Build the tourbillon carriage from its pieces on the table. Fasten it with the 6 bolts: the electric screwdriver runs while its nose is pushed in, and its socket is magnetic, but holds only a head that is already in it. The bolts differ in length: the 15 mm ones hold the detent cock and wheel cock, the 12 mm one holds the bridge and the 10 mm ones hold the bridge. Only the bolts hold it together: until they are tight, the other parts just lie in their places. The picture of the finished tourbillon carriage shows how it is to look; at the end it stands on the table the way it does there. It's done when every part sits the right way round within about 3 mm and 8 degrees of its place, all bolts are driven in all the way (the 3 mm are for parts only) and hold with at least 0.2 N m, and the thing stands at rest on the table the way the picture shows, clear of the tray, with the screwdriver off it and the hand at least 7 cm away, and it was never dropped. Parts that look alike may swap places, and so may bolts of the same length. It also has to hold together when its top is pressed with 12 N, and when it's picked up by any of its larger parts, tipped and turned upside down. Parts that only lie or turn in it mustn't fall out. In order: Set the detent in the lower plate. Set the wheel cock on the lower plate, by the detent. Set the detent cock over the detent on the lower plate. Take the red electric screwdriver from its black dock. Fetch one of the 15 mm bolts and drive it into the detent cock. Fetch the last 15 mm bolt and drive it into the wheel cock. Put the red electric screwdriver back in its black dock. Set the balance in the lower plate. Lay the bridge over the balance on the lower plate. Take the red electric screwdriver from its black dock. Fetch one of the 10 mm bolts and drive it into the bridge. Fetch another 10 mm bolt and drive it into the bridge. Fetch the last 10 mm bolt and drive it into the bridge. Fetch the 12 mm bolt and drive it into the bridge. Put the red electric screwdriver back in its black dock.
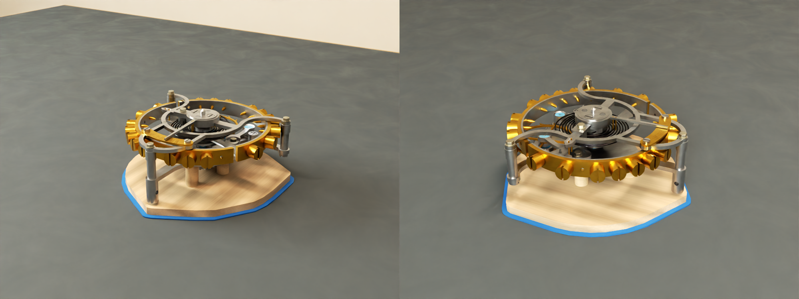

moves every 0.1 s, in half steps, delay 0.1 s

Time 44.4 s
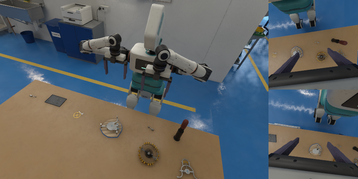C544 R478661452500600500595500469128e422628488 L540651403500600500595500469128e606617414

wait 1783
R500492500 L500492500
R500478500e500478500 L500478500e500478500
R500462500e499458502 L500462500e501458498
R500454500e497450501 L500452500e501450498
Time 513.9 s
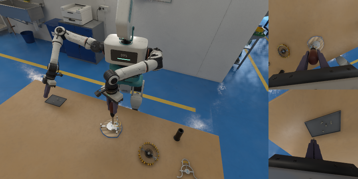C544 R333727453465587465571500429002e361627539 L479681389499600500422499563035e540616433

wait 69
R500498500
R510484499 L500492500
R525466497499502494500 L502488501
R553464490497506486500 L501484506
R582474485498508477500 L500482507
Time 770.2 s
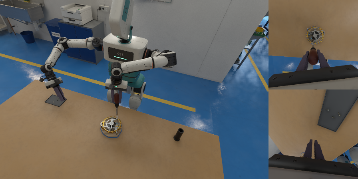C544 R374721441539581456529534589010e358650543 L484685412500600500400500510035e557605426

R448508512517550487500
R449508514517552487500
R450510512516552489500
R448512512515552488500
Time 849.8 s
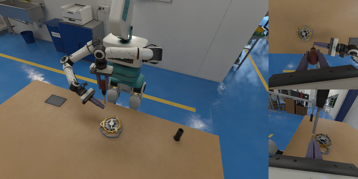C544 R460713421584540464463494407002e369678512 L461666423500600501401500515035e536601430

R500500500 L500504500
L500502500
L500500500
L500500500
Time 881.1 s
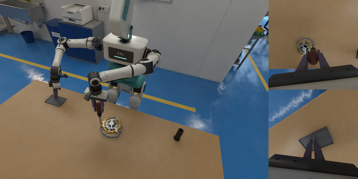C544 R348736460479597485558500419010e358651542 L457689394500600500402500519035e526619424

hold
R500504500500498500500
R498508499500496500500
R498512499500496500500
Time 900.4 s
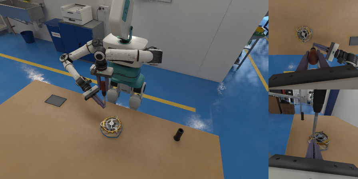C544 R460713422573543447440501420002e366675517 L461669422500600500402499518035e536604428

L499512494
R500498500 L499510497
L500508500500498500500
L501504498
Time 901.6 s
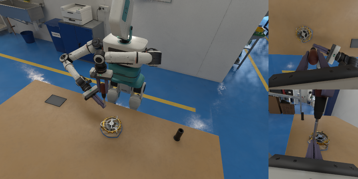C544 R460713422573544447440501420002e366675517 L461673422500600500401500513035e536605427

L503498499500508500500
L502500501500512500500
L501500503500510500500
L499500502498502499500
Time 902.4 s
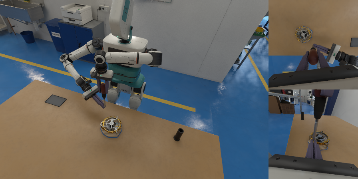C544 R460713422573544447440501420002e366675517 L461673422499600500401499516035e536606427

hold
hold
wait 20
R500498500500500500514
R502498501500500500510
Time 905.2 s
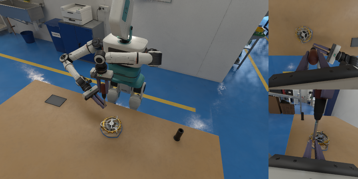C544 R461712422573543447440501420012e366675517 L461673422500600500401500516035e536606427

R473492517502500501500
R453486527508500510500
R433486532518500525500
R419490532524500534500 L508498491
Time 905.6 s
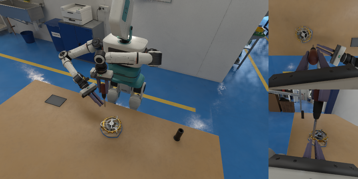C544 R451710427568553450440501420012e362668523 L461673422500600500401500517035e536606427

R410496532530500539500 L518498474
R404498530533500542500e487448490 L532500456
R401496528532500543500 L541504441
R401496528532500543500 L544510436
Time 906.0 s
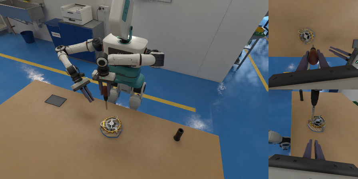C544 R430709434547581465440501420012e359657522 L467674412500600500401500516035e542608425

R399494527532500543500 L543516437
R401494528530500542500 L533524450
R402492529531500540500 L522534469
R412492525529500537500 L511532486
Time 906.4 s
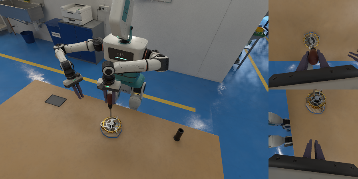C544 R408708440520597485440500420012e360652516 L475680402500600500401500516035e547612423

R423492523524500534500 L504522493
R437492518518500525500 L501512498
R450494512511500516500 L499508502
R469496509506500509500 L499506502
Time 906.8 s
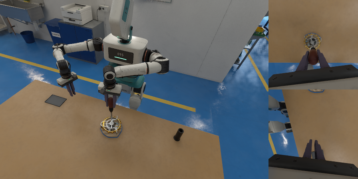C544 R394706444502600499439500420012e360649512 L475684401500600500401500516035e547614422

R486498503
L502500501
L502500501
hold
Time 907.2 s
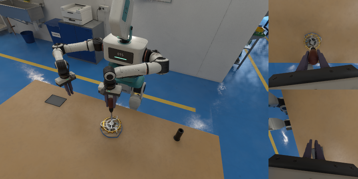C544 R392706444500600500440500420012e360649512 L475684401500600500401500517035e548614422

hold
hold
hold
hold
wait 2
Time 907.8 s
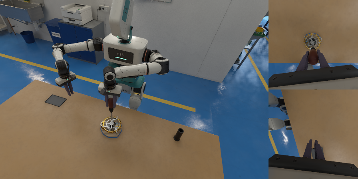C544 R392706444500600500439500420012e360649512 L475684401500600500401500516035e548614422

hold
hold
hold
hold
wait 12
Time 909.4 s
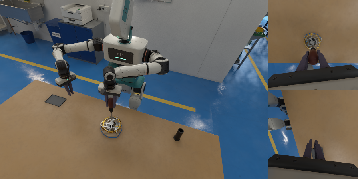C544 R392706444500600500439500420012e360649512 L475684401500600500401500516035e548614422

hold
hold
hold
hold
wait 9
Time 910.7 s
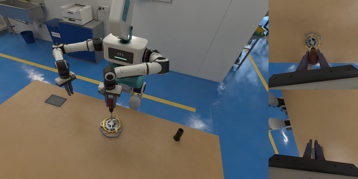C544 R392706444500600500439500420012e360649512 L475684401500600500401500516035e548614422

hold
hold
hold
hold
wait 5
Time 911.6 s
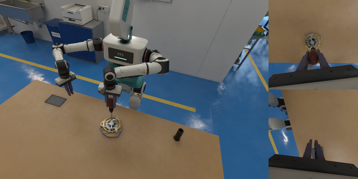C544 R392706444500600500439500420012e360649512 L475684401500600500401500516035e548614422

hold
hold
hold
hold
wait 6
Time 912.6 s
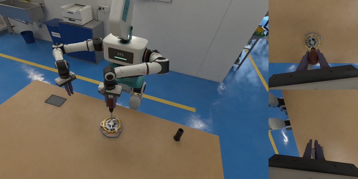C544 R392706444500600500439500420012e360649512 L475684401500600500401500516035e548614422

L500500500
L499506502
L499508502
hold
L500500500
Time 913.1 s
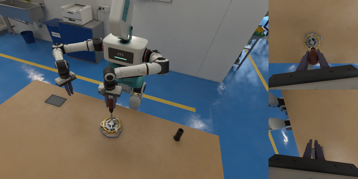C544 R392706444500600500439500420012e360649512 L475686401500600500401500516035e548615422

L501500503
hold
L500498500
L498500499
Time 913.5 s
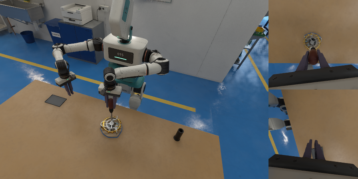C544 R392706444500600500439500420012e360649512 L475686401500600500401500516035e548615422

L498500499
hold
L503498499
L502500501
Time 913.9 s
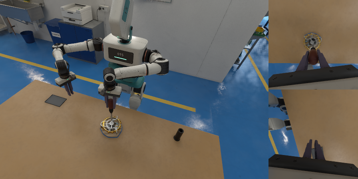C544 R392706444500600500439500420012e360649512 L475686401500600500401500517035e548615421

hold
L499500502
L499502502
L500502500
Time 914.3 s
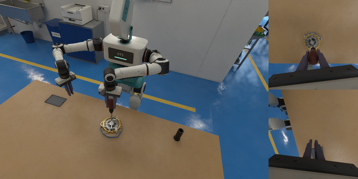C544 R392706444500600500439500420012e360649512 L475687401500600500401500516035e548615421

L500502500
hold
L500500500
hold
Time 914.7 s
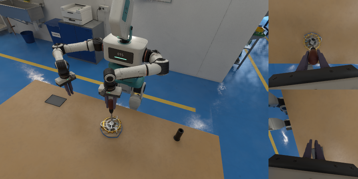C544 R392706444500600500439500420012e360649512 L475688401500600500401500516035e548616421

L500500500
hold
hold
L502498501
L501500503
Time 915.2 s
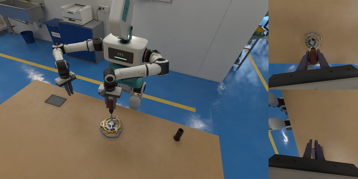C544 R392706444500600500439500420012e360649512 L475688401499600500401500516035e548616421

hold
L499500502
L498500499
L500502500
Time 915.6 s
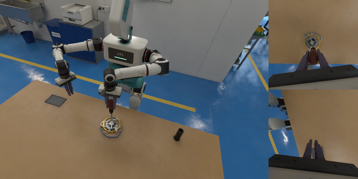C544 R392706444500600500439500420012e360649512 L475688401500600500401500516035e548616421

hold
L500498500
hold
hold
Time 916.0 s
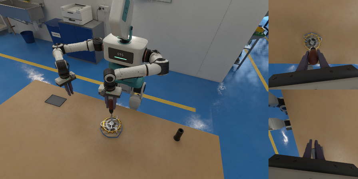C544 R392706444500600500439500420012e360649512 L475688401500600500401500516035e548616421

hold
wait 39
L499500502
L499504502
L499508502
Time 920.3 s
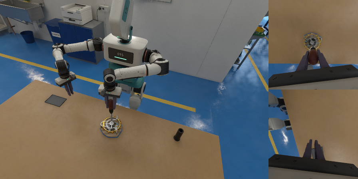C544 R392706444500600500439500420012e360649512 L475688401500600500401500516035e547616421

L500510500
hold
L500510500
hold
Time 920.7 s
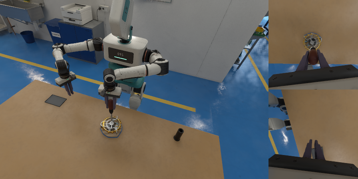C544 R392706444500600500439500420012e360649512 L475688401500600500401500516035e547616421

hold
hold
hold
hold
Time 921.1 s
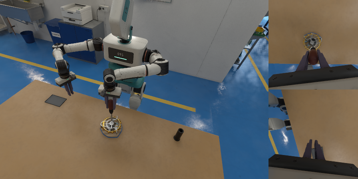C544 R392706444500600500439500420012e360649512 L475689401500600500401500516035e547616421

L500508500e504520493
L500510500
hold
L500510500
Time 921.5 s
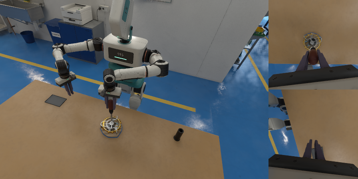C544 R392706444500600500439500420012e360649512 L475689401500600500401500516035e548618420

hold
L500512500
hold
hold
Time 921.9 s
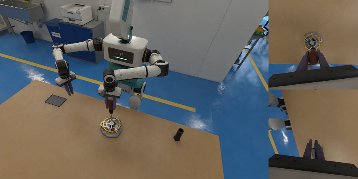C544 R392706444500600500439500420012e360649512 L475689401500600500401500516035e548618420

hold
L500510500
hold
hold
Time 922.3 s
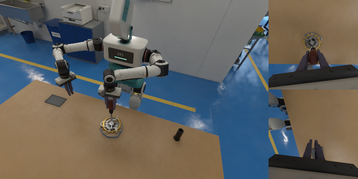C544 R392706444500600500439500420012e360649512 L475689401500600500401500516035e548618420

L500512500
hold
hold
hold
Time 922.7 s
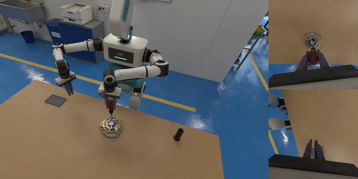C544 R392706444500600500439500420012e360649512 L475689401500600500401500516035e548619420

hold
L500512500
hold
hold
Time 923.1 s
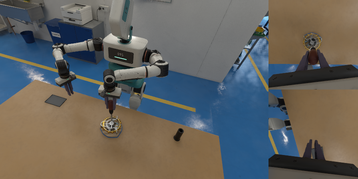C544 R392706444500600500439500420012e360649512 L475690401500600500401500516035e548619420

hold
hold
L500512500
hold
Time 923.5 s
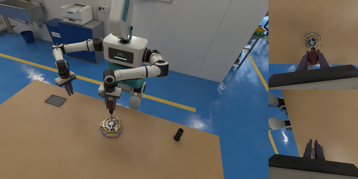C544 R392706444500600500439500420012e360649512 L475690401500600500401500516035e548619420

hold
hold
L500512500
hold
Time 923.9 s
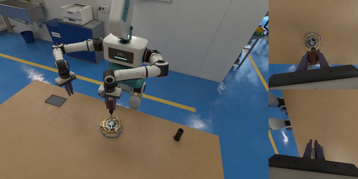C544 R392706444500600500439500420012e360649512 L475690401500600500401500516035e548619420

hold
hold
hold
L500512500
